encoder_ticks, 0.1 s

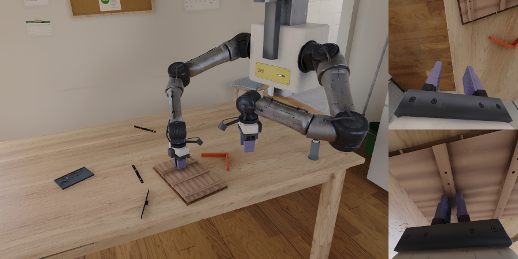R joints 75 17 -112 73 83 -61 -117, 555 -87 32, 0 0 -100, 5 100 0, 15. L joints 56 47 -65 123 70 -101 38, 422 200 208, 0 -1 -100, -50 -87 0, 46. Torso joints 535. Base. Camera 1133 931 763, -49 -76 -43, -83 56 -4
2903,2244,769,2882,2990,1358,722,15,2685,2584,1310,3442,2850,902,2485,46,535,0,0,2048

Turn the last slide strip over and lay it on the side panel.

2899,2242,768,2878,2988,1360,720,0,2685,2584,1310,3442,2850,902,2486,46,535,0,0,2048
